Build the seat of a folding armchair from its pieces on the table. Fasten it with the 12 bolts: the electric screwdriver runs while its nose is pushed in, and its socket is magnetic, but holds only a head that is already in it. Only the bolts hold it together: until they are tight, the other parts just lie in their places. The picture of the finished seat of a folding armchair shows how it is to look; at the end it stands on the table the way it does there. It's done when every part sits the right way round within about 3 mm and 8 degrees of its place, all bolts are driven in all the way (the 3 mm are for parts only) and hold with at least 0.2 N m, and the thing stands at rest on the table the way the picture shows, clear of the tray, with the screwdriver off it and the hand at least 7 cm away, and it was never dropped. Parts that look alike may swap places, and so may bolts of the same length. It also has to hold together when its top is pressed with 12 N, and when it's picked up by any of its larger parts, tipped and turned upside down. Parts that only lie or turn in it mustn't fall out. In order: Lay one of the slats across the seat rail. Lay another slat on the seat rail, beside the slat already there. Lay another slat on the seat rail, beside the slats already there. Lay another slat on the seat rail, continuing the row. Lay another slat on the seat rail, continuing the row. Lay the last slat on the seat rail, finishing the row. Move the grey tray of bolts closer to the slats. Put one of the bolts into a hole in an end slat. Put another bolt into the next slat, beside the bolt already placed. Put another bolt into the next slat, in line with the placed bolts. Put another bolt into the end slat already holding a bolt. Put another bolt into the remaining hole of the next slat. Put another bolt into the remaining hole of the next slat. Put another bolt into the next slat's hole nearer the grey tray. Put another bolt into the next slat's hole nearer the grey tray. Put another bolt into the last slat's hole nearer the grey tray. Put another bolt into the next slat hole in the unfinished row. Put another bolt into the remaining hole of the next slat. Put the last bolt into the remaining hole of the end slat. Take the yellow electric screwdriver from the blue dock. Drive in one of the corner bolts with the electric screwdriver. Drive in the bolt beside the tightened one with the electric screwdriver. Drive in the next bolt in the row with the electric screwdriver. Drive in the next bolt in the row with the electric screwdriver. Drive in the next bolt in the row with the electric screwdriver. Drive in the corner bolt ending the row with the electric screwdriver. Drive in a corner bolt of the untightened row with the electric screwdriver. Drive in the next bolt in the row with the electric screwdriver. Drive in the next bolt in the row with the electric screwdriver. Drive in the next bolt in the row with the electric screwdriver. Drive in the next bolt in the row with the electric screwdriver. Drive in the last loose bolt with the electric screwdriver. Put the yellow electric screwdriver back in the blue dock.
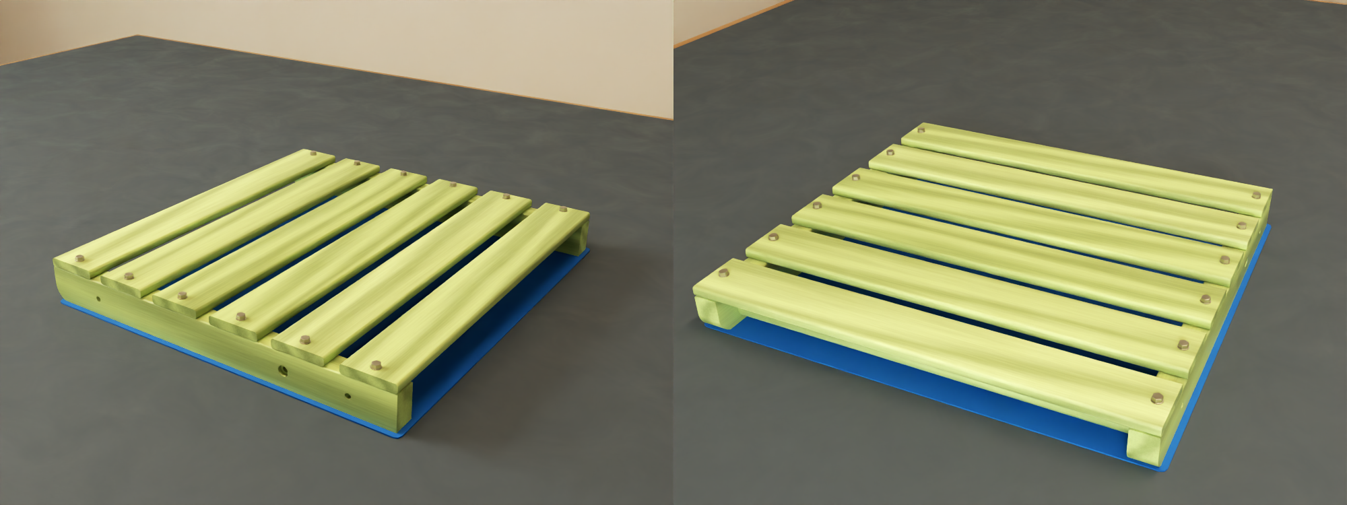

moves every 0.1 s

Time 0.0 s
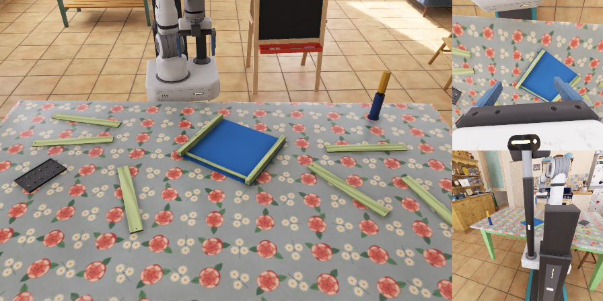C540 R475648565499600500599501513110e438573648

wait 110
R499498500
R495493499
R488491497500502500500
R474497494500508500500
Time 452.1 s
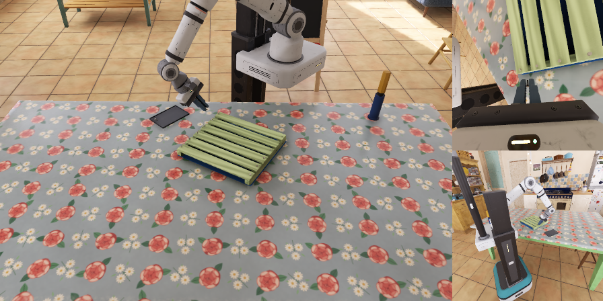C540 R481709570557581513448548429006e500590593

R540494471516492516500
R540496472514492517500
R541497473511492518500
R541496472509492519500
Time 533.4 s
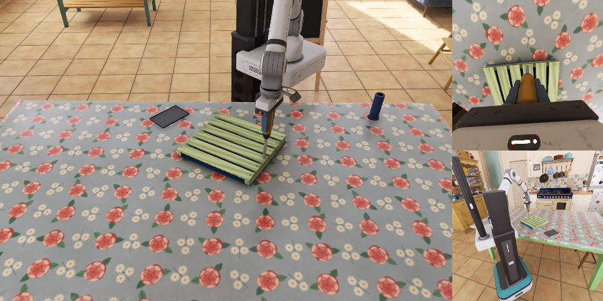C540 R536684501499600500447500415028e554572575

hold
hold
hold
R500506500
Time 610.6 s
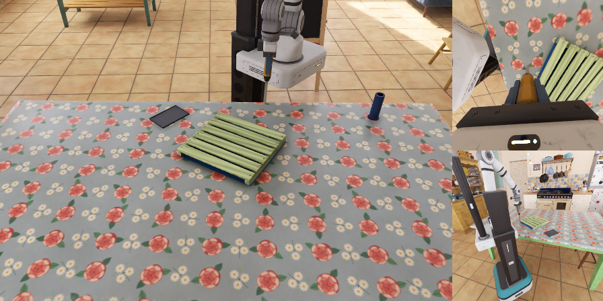C540 R544669574499600500494500400028e567545637

R554492502500482499500
R553492502500482499500
R552492502500482499500
R552492502500482499500
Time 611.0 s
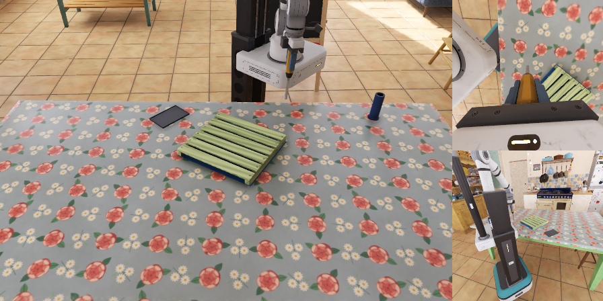C540 R563666575499600500516500401028e569545644

R553492501500482499500
R554492501500481499500
R553492501500481499500
R552492500500482499500
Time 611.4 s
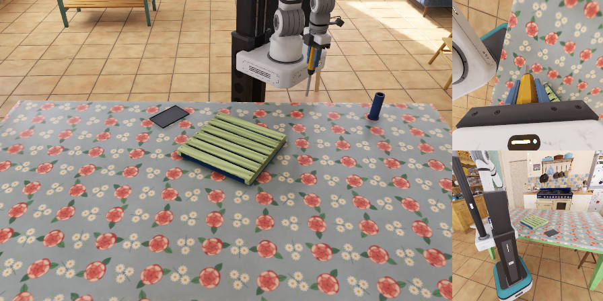C540 R584663576499600500541500409028e568545645

R553492500501482499500
R554492500501482499500
R554492501500482499500
R554492502500483499500
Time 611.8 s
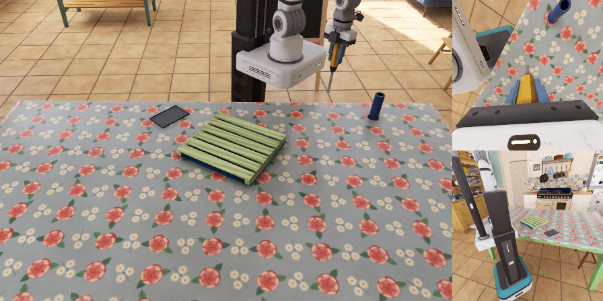C540 R606661577499600500563500422028e570545640

R554493503500484499500
R554494503501484499500
R554495502501484499500
R553495502500485499500
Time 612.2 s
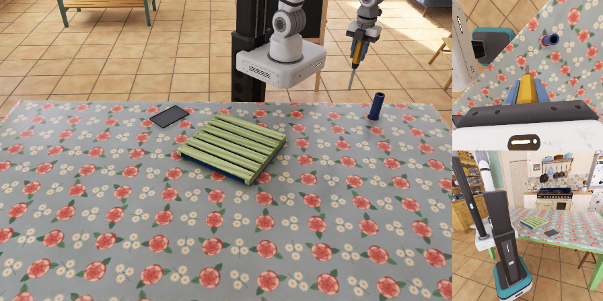C540 R627658578500600500579501438028e577546633

R551494500500486499500
R547494500500487499500
R541496499501490499500
R533498500500493499500
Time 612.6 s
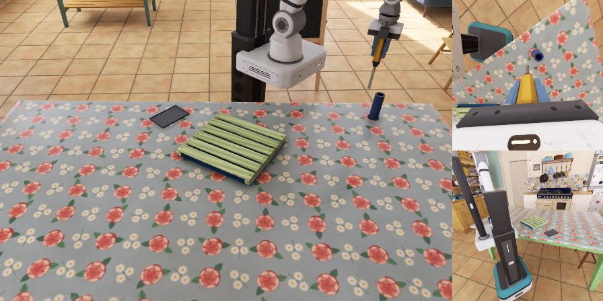C540 R649656579500600501589500455028e587548627

R525498500500494500500
R519498500500496500500
R514499500500497500500
R510500500
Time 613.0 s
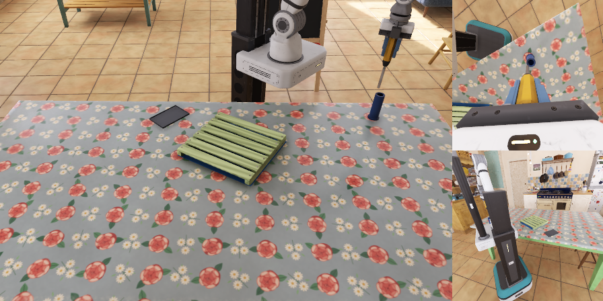C540 R657656579500600501592500461028e592549625

R508499501
R507499501
R505500500
R503501500
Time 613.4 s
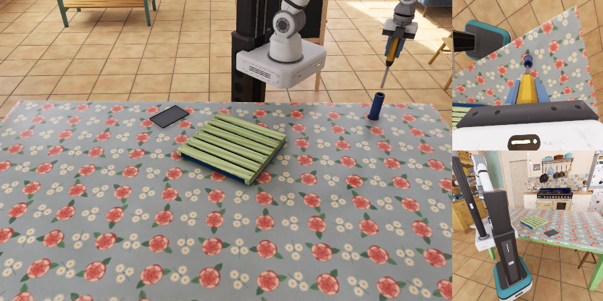C540 R660656579500600501592500461028e594550624

R502501500500500499500
hold
R500500500
hold
hold
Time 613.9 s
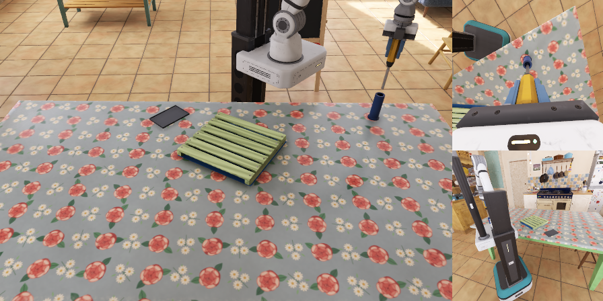C540 R661657579501600501592500461028e595550624

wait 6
R500506501
R501515502
R501526502
R501532502
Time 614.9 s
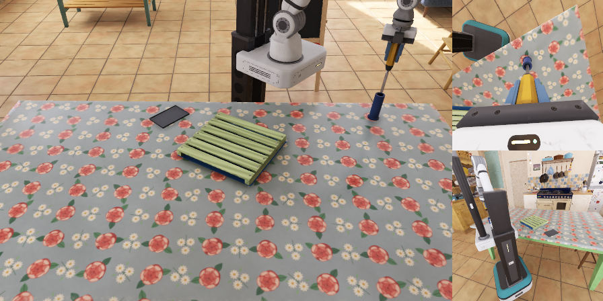C540 R661663580501600501592499461028e597551622

R500536502
R500537502
R500536501
R500533499
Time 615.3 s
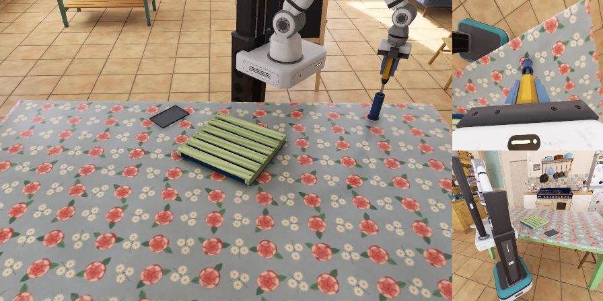C540 R661678581501600501592500462028e605555617

R499526499
R499519499
R499509500
hold
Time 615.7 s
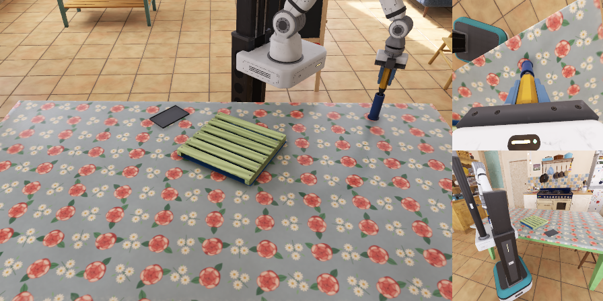C540 R661687580501600501592500462028e610558614

hold
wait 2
R500500500
R500502500
R500504500
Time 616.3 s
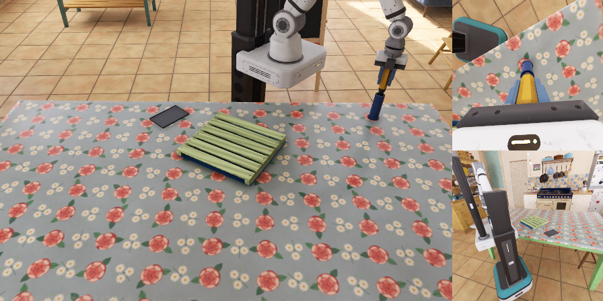C540 R661687580501600501592499462028e610558614

R500505500
R499505500
R499504500
R499505500
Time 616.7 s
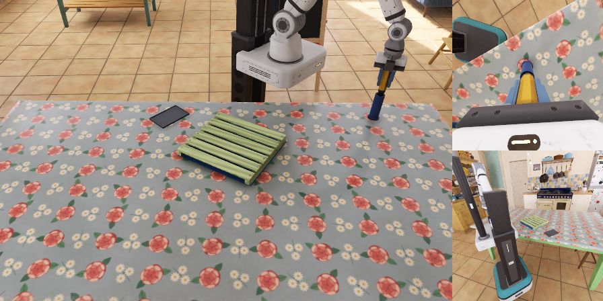C540 R661689580501600501592499462028e611559613

R500499500
hold
hold
hold
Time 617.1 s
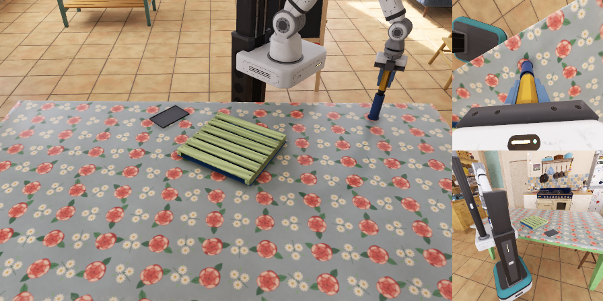C540 R661689580501600501592499462028e611559613

hold
hold
R499499500
R499500500
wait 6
R500501500
hold
hold
hold
hold
hold
R500501499
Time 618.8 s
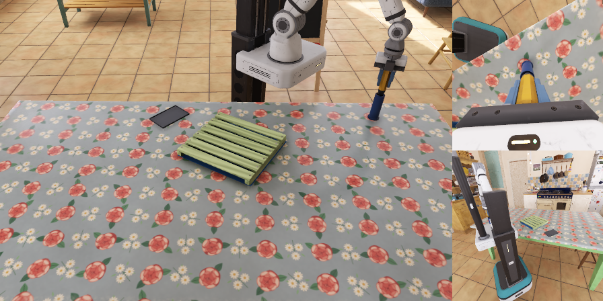C540 R661689580501600501592499462028e611559613

R499501500
hold
R499501501
hold
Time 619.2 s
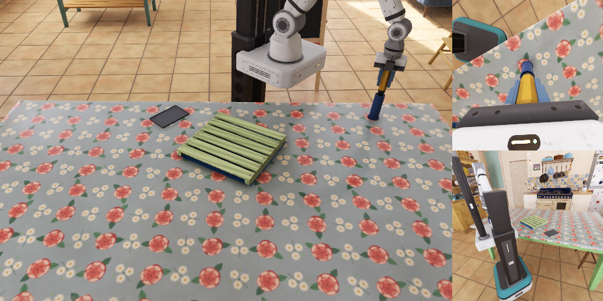C540 R661689580501600501592499462028e611559613

R500501502
hold
R501501501
hold
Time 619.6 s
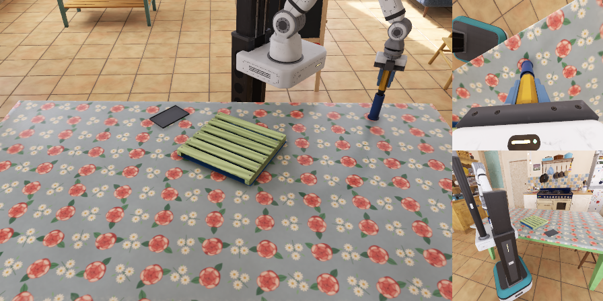C540 R661689580501600500592499462028e611559613

hold
R502501500
R502501499
R501501499
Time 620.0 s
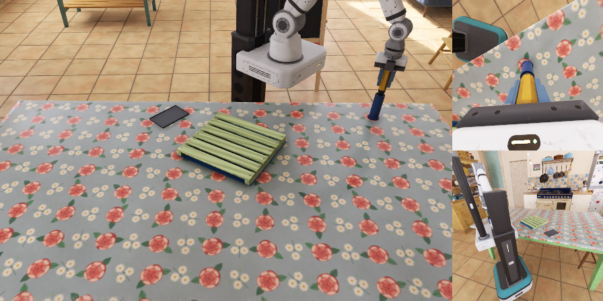C540 R661689580500600501592500462028e611559613

R500501498
hold
R499501498
R498501498
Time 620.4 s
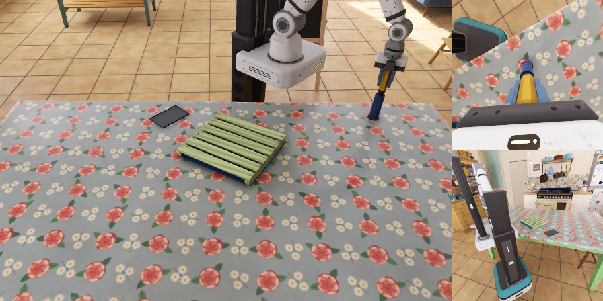C540 R661689580501600501592500462028e611559613

hold
R498501500
hold
R500500501
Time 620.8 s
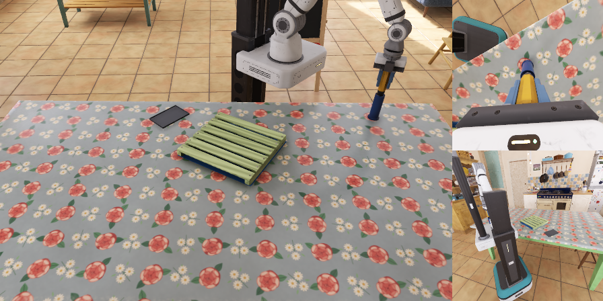C540 R660689580501600501592500462028e611559613

hold
R501501500
R500501500500500501500
R500502500
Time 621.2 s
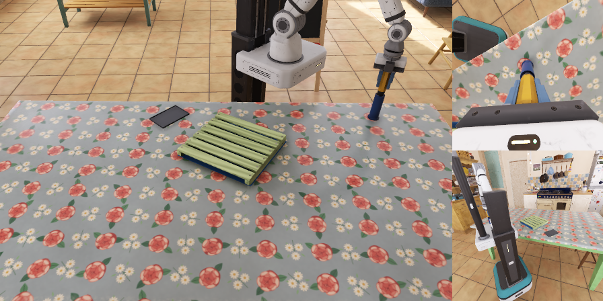C540 R661690580500600501592500462028e612559612

R500502500
R500502501
R499502501500500500500
hold
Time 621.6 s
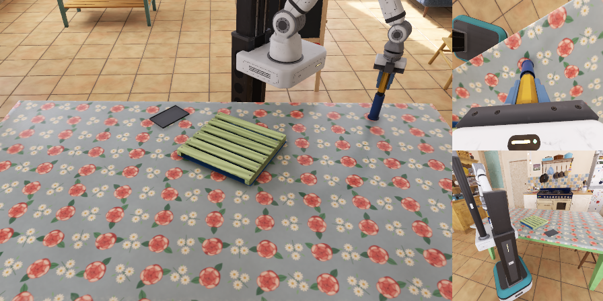C540 R660691579500600500592500462028e612560612

R500502500499500501500
hold
R500501500499500501500
R499502500
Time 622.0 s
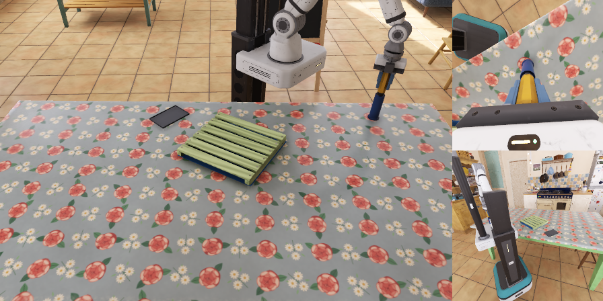C540 R661691579499600499592501462028e613560612

hold
hold
hold
R500501500
R500499500500500500500
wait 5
R500500500500500500517
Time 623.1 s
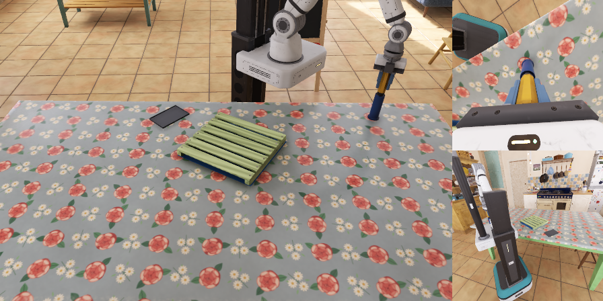C540 R661691579499600499592501462028e613560612

hold
hold
hold
hold
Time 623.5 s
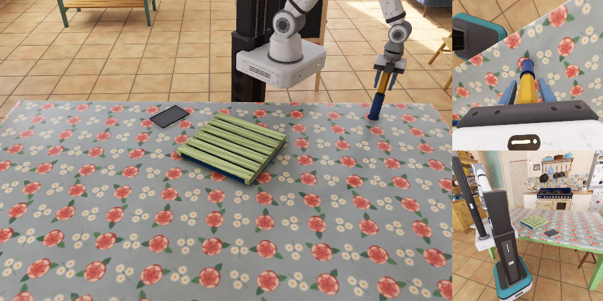C540 R661691579499600499592501462045e613560612

hold
R500498500
R500493500
R500486500
R500480500
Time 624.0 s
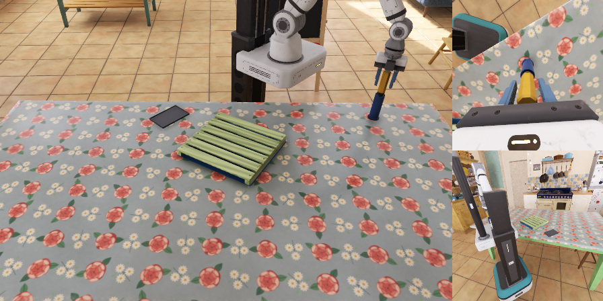C540 R661688579499600499592501462045e611559613

R500475500
R500471500
R500466499
R499462499
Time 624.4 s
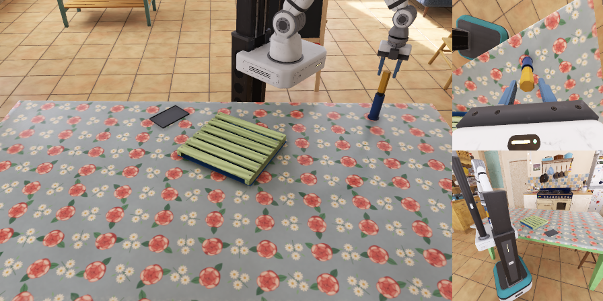C540 R661677579499600499592500462045e605555617

R499460499
R500463500
R501470500
R501478500
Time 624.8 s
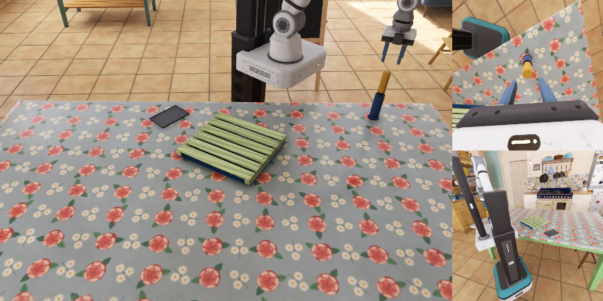C540 R661661579499600499592500461045e597551622

R500486500
R500493500
hold
R500500500
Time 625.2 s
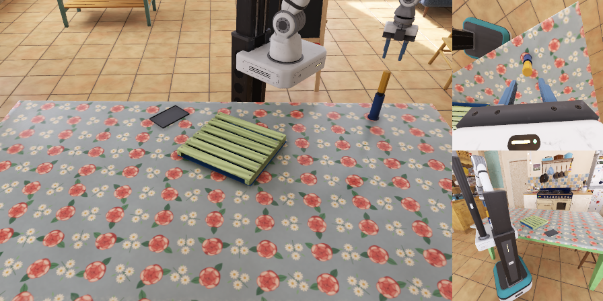C540 R661659579499600499592501461045e596550623

hold
hold
hold
hold
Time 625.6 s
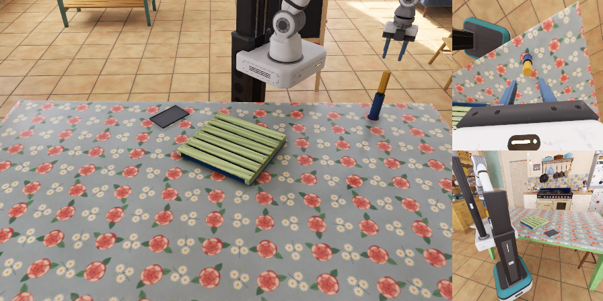C540 R661659579499600499592501461045e596550623

hold
hold
hold
hold
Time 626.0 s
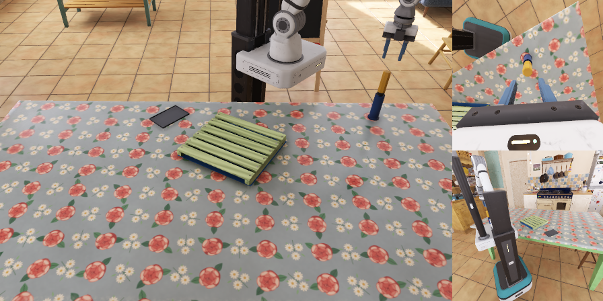C540 R661659579499600499592501461045e596550623

done
